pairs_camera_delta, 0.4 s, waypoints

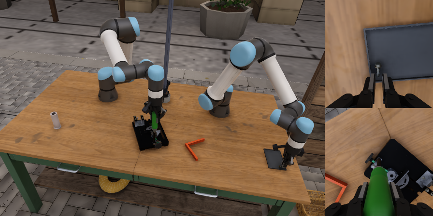R -40 52 1303, -4 80 59, -81 -37 45, 33. L 672 301 1318, -4 80 60, 23 -58 78, 11. Camera 1048, 3 -80 -60

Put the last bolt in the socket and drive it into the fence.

R: position x=-1 y=+4 z=+4 rotation rx=+0.1 ry=+0.0 rz=+0.0 grip=-9 | L: position x=+1 y=+8 z=+7 rotation rx=-0.1 ry=+0.0 rz=-0.1
